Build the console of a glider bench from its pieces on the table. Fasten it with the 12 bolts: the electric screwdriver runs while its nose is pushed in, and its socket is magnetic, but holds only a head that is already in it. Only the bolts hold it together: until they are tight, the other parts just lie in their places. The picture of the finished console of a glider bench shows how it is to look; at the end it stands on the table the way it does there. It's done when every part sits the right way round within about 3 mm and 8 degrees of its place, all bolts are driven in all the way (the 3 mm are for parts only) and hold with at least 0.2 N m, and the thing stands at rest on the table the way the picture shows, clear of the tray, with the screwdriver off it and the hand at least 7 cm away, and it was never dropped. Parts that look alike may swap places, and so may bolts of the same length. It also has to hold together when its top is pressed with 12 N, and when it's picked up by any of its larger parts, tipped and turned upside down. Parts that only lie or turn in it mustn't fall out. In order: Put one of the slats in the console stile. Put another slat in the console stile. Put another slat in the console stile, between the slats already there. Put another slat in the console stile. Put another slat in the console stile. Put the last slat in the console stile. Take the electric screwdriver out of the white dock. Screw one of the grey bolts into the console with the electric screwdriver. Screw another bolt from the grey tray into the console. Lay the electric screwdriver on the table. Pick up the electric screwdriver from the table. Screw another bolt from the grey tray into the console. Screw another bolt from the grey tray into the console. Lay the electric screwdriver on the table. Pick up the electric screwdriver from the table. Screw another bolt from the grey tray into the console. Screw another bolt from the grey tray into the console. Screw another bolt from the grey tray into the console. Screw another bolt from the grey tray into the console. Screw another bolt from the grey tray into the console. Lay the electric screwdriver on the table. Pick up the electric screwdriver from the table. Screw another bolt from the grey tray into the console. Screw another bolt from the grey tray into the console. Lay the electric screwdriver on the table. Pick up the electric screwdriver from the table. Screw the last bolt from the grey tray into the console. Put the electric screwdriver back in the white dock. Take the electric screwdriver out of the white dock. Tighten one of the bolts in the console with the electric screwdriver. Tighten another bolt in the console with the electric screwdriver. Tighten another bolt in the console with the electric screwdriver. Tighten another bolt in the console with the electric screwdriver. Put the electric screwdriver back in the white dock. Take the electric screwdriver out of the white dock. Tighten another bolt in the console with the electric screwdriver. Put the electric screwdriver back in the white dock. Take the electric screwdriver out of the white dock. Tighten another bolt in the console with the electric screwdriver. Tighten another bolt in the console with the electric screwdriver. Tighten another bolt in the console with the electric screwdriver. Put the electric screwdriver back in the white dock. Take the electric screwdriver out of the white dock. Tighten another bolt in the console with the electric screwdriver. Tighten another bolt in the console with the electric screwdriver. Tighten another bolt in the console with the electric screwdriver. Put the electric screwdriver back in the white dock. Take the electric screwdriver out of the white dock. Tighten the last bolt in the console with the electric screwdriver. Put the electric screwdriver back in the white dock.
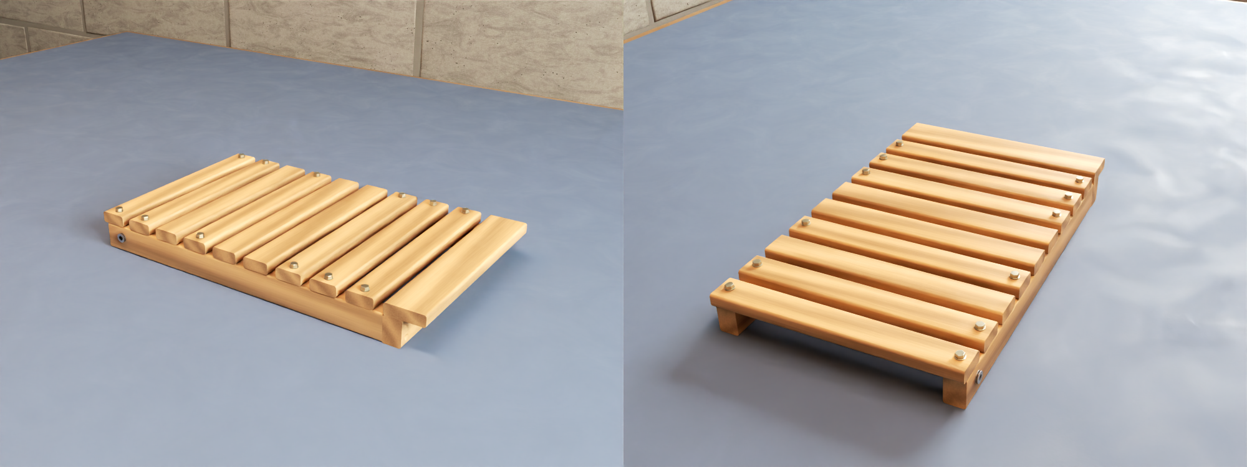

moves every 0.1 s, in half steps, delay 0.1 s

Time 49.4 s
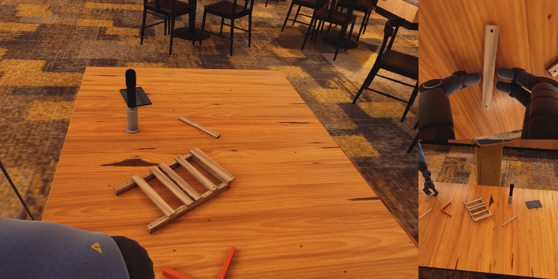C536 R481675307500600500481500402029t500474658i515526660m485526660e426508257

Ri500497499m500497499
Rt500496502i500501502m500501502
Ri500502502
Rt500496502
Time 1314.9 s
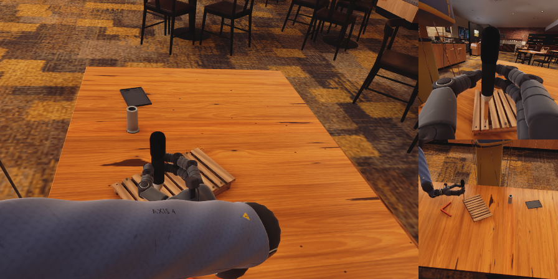C536 R486625394445501584584499555023t500477676i515522678m485523677e450548282

hold
hold
hold
Rm500483494
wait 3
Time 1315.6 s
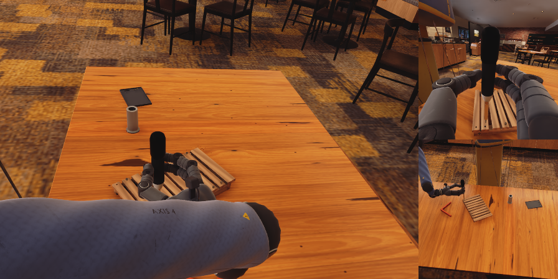C536 R486625394445501584584499555023t500477676i515522678m485523677e450548282

hold
hold
hold
hold
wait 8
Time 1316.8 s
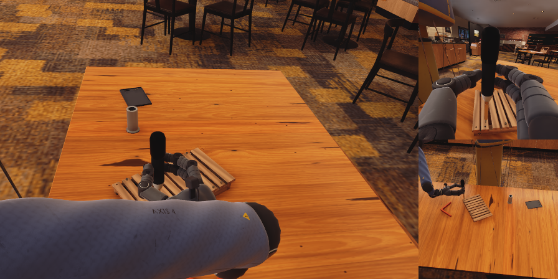C536 R486625394445501584584499555023t500477676i515522678m485523677e450548282

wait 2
R496496502
R496502500
R496508500
R496510502497500499500
R494508502
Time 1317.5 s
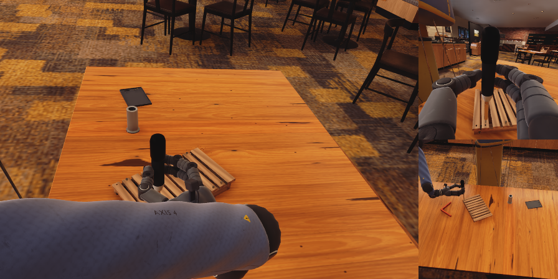C536 R486626394445501584584499555023t500477676i515522678m485523677e450549283

R494502501500500500500
hold
hold
hold
